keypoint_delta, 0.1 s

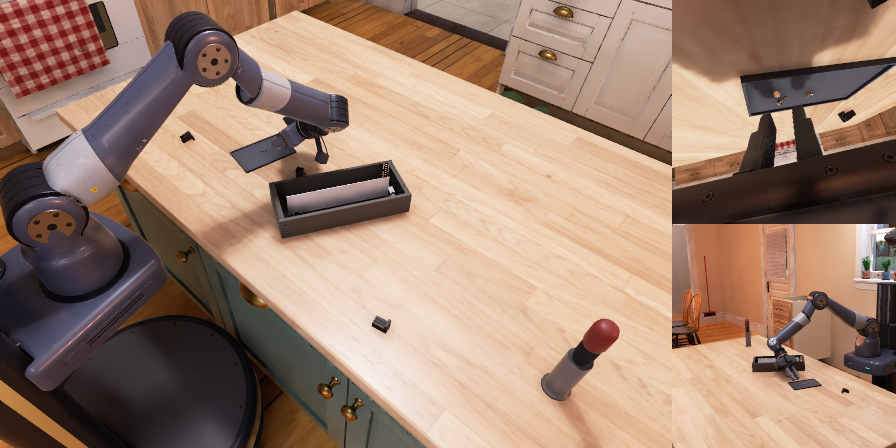R -143 710 949, -62 65 44, -58 0 -81, 20. Base. Camera 748, 0 74 68, 100 0 0

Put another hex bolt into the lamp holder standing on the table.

R500506501494500492503499505 B500500500
